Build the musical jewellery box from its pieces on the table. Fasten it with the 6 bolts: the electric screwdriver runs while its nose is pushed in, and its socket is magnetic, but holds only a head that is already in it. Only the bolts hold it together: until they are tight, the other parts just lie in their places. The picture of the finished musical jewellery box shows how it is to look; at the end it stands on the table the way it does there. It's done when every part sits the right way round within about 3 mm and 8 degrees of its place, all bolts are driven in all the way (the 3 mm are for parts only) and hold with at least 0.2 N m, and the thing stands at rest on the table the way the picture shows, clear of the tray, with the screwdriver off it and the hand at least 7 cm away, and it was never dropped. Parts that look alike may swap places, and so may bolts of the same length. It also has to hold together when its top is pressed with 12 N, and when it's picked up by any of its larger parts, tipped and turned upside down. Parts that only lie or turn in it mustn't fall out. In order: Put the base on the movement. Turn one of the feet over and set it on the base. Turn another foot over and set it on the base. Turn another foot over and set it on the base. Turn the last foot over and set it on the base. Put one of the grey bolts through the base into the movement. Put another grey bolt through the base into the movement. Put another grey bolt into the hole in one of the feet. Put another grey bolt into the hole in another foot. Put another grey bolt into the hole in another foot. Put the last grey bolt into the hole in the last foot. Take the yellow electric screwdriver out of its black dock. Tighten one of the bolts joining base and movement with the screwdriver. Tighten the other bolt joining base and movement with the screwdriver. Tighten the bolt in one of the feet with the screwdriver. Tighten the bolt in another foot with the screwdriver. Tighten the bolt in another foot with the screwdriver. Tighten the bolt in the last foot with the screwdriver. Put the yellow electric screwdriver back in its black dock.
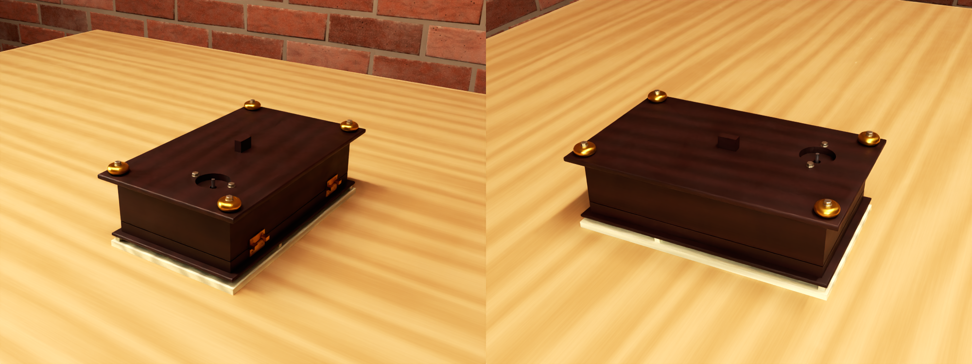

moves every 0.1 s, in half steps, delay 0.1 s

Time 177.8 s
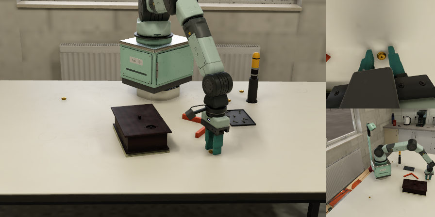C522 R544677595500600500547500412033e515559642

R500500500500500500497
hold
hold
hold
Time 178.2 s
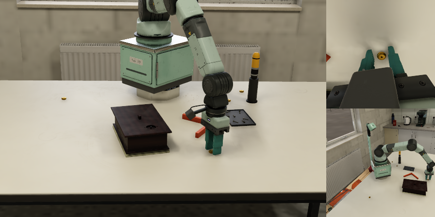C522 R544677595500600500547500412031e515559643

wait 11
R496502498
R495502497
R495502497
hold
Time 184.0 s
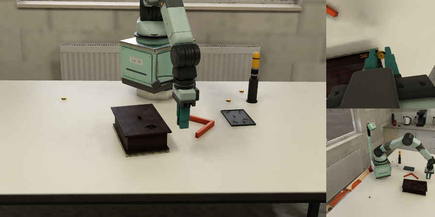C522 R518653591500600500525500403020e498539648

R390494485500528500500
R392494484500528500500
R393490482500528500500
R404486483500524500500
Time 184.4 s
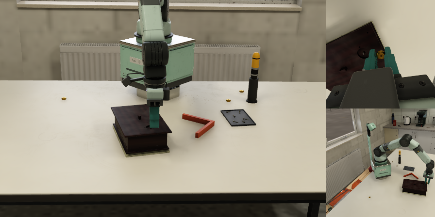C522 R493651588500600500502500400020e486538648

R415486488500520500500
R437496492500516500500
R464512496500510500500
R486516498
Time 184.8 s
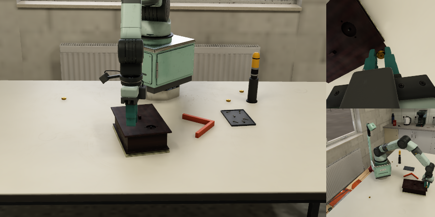C522 R477649585501600500488500401020e477539649

hold
hold
hold
R500500500
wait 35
R500500500500500500490
R500510500
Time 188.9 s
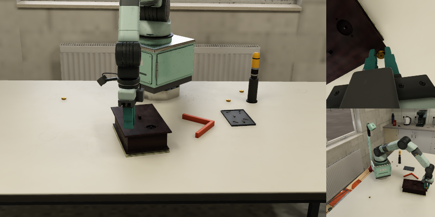C522 R476651585500600500488500401020e476541648

R500524500
R498528499
R498526499
R497518501
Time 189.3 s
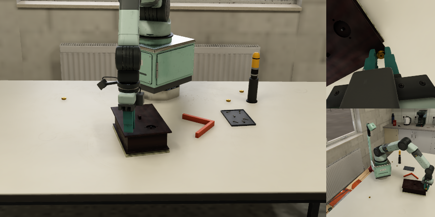C522 R476655585500600500488500401019e476543647

R499512502
hold
R500502500500500500514
R500502500500500500508
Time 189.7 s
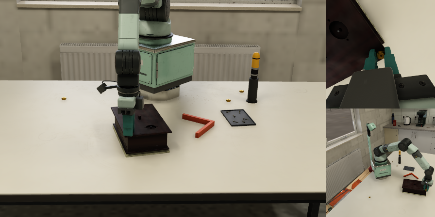C522 R475658585500600499488500401019e476545646

hold
hold
hold
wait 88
R497496501500500500505
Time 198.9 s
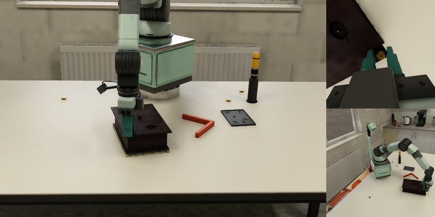C522 R475658585500600499488500401027e476545646

R488482506500504500500
R474474517500508500500
R450484536500518500500e482468520
R428500554500526500500
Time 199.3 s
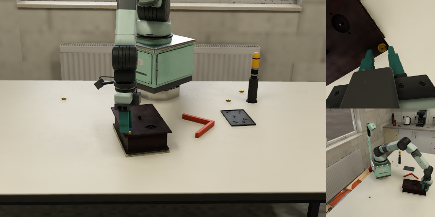C522 R472654588500600499484499401032e475542648

R415506566500530500500
R417506571500530500500
R420504575500530500500
R426502580502532501500
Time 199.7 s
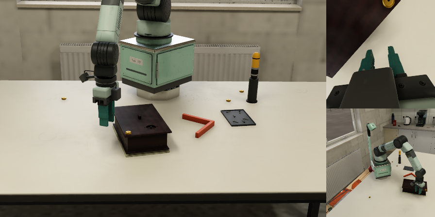C522 R455655602500600499463499407032e467536653

R428504585502532501500
R432504587500532500500
R436504587500532500500
R437506590500532500500
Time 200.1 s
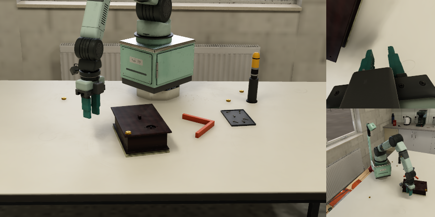C522 R439656620500600499442499419032e459530661

R443506588501532498500
R440508593503534499500
R445508591502532501500
R444508593500534500500
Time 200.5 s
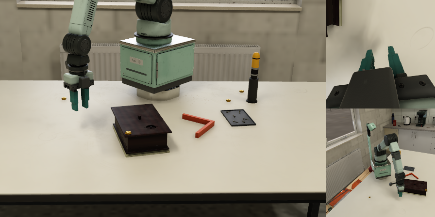C522 R429657636500600500426500432032e450527669

R446504594500532500500
R447504597500532500500
R446506599500532500500
R448508599500532500500
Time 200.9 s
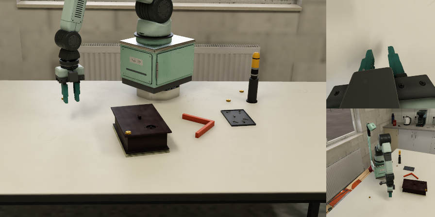C522 R416659659500600499411500455032e441525679

R452508601502532501500
R456506601502532501500
R458506602500534500500
R463508600500532500500
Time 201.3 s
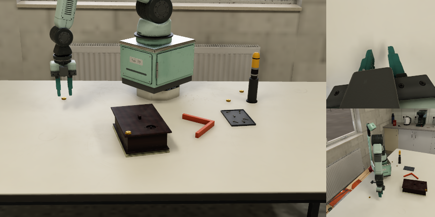C522 R406660680500600500403500477032e431525691

R467508606500532500500
R475508603500528500500
R481514595500526500500
R488520576500522500500
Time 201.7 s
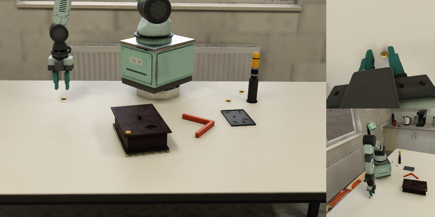C522 R399662702499600499400499499032e424525706

R494528541
R495528511502504501500
R498518499
hold
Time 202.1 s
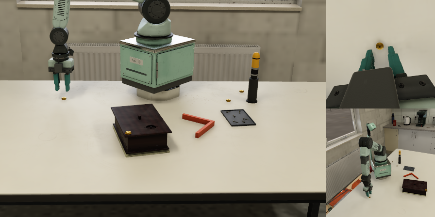C522 R398667709500600500400500507032e419529713

hold
R500500500
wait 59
R501502498504500500500
R501502498512500499500
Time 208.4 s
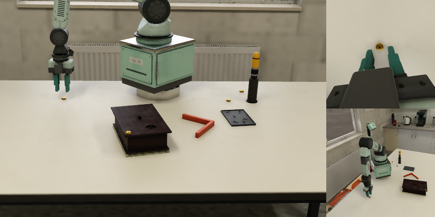C522 R398668709499600500400499507032e419530712

R503504499521500497500
R502504501528500498500
R500502500534500498500
R500502500537500498500e548544368
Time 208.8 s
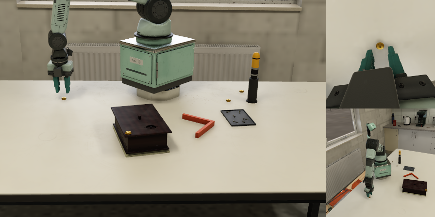C522 R398669709501599516400500507032e422532697

R498502499539500497500
R500504500539500497500
R500504500540498499500
R500504500538498498500
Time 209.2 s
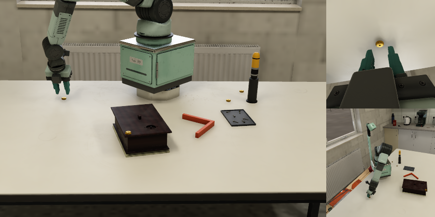C522 R398669709503590543400500507032e432543672

R501504498538500498500
R500504500538500498500
R500504500541500497500
R500506500541500497500
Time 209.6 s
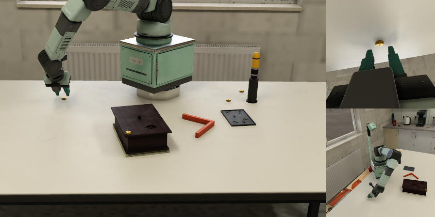C522 R399670709504575566400500506032e441558656

R501506498538500498500
R501504498534500498500
R499506502529500499500
R501512507523500498500
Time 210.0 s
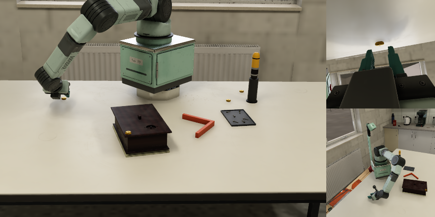C522 R399671709505555584400500507032e447575649

R502514510514500498500
R501516512
R501512512
hold
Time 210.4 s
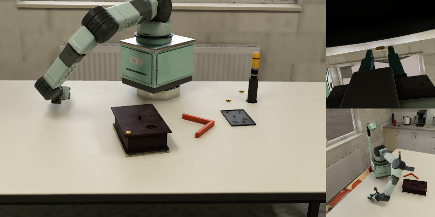C522 R399674711506547588400500507032e448584648

hold
R500502500
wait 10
R499502502
R498502504500500500497
hold
R498502504
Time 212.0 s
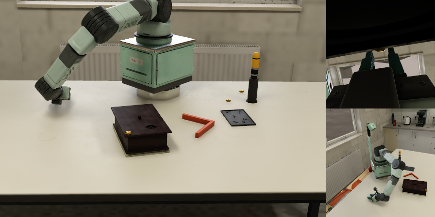C522 R399674711506547588400500507032e447585648

R498502504500500500497
hold
R499502502500500500497
hold
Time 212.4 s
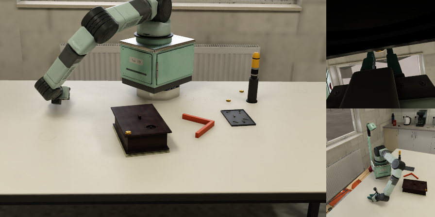C522 R399674711506547588400500507027e447585649

R501502503500500500497
hold
R501502503498500499497
hold
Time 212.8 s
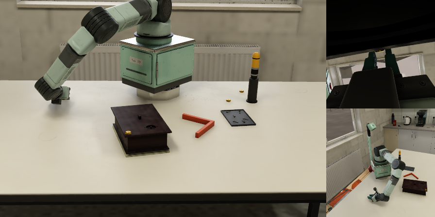C522 R399674711506547588400500507021e447585649

hold
hold
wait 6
R499502502497500501500
R501502503490500502500
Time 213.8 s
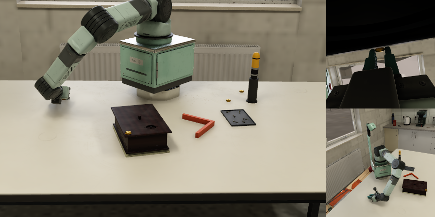C522 R399674711506547588400500507020e447584649

R501500503481500502500
R500498504473500500500
R499496502468500502500
R500494500463500502500
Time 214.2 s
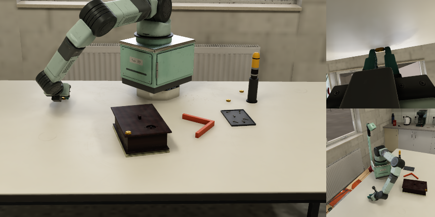C522 R399674712505558581400500507020e445577650

R500496500461500503500
R500500500461500503500
R499502502462500502500
R500502500462500502500
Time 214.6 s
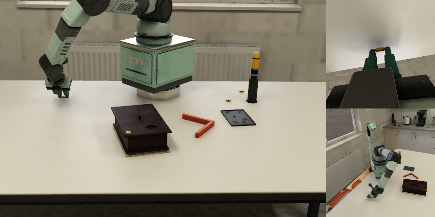C522 R399674712504576565400499507020e438560657

R502502501462500502500
R501502503462500502500
R501502503459500503500
R499504502459500503500
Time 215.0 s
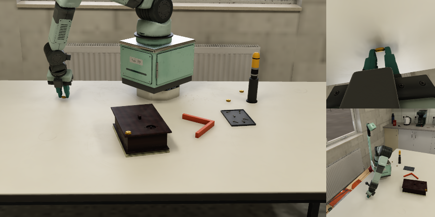C522 R399674712502592539400500506020e428546674

R500504500461502503500
R501504498462502502500
R501502498462500502500
R498504499461498503500
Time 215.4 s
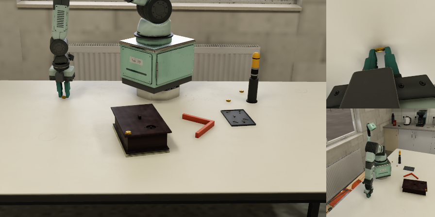C522 R399675712500599511400500507020e417537701

R500504500462500502500
R500504500464500501500
R500504500469500501500
R502504501475500501500
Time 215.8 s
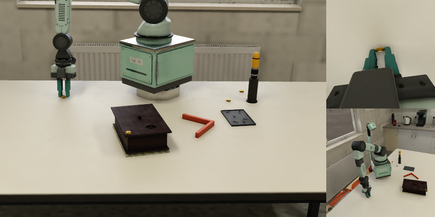C522 R398676712499599485400500507020e412538734

R502504501486500502500
R501504503498500499500
R502504505508500497500
R502506510519500498500
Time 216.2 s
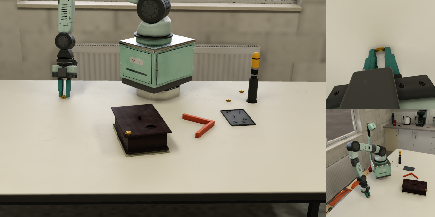C522 R398676713498597474400499507020e412541747

R501506512525500499500
R501504512525500499500
R500504513525500499500
R499502511521500499500
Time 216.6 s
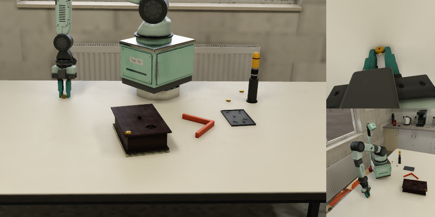C522 R399677715499599489400500507020e412538731

R499502506513500500500
hold
R500500500503500499511
R500500500
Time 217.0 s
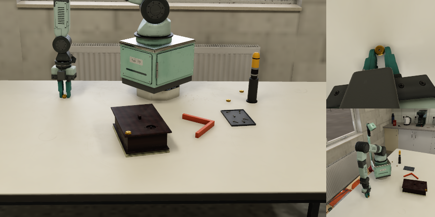C522 R399677717499600499400499507020e412538719

hold
hold
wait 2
R501500498
R499500493
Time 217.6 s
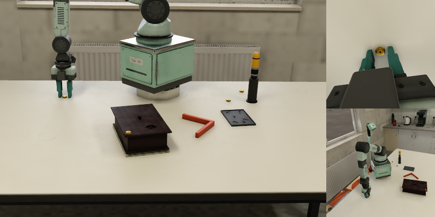C522 R399677717500600500400500507031e412538718

R497498488
R499498484
R500500487
hold
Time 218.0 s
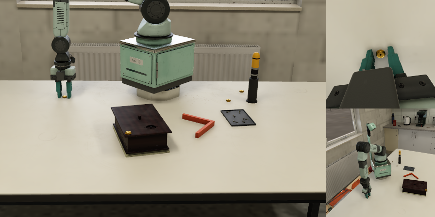C522 R398677714500600500400500507031e413538716

hold
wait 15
R498500499
hold
hold
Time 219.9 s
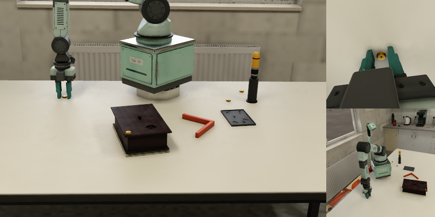C522 R398677713500600500400500507031e413538716

R500500500500500500494
hold
hold
R500500500500500500494
hold
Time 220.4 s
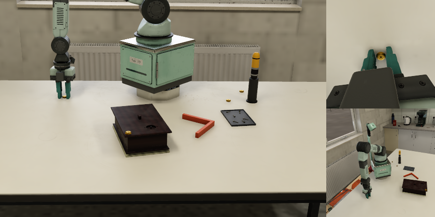C522 R398677713500600500400500507025e413538716

R500500500500500500494
hold
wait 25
R500492500
R503472499
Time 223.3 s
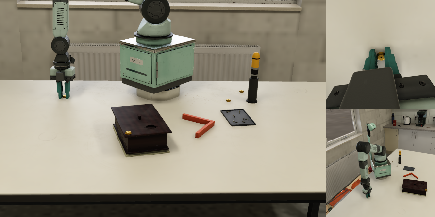C522 R398677713500600500400500507020e413538716

R511458490500498500500
R530456465500494500500
R548462441500490500500
R558470426502486501500
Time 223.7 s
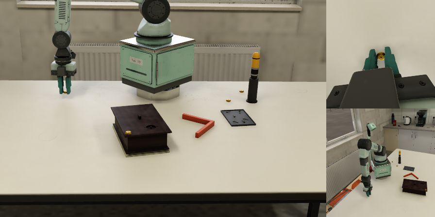C522 R401670710500600499400500505020e417531714

R562478421500484500500
R568478417500484500500
R569476420500484500500
R571476421501484498500
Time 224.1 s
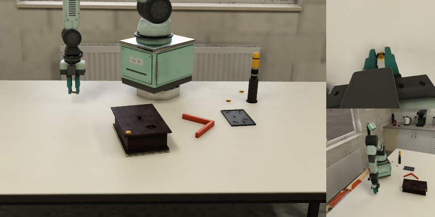C522 R414664694499600500400499494020e427525699

R569476420499484497500
R566476418498486499500
R564474417500486500500
R566474418500484500500
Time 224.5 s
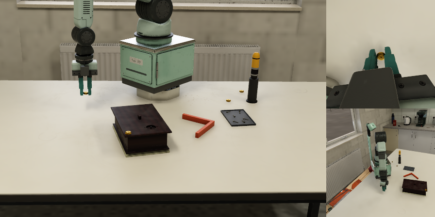C522 R429659677500600500401500483020e440520685

R566476416500484500500
R566478418500484500500
R565480420500486500500e579492460
R566482418498486499500
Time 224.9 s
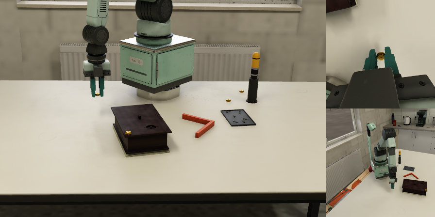C522 R443654660499600500404499472020e457516675

R563480419498484499500
R555480431500486500500
R546486445500490500500
R530504465500494500500
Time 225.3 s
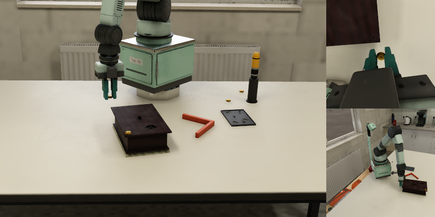C522 R456650643500600500408500462020e472515669

R514516485
R504512495498498499500
hold
hold
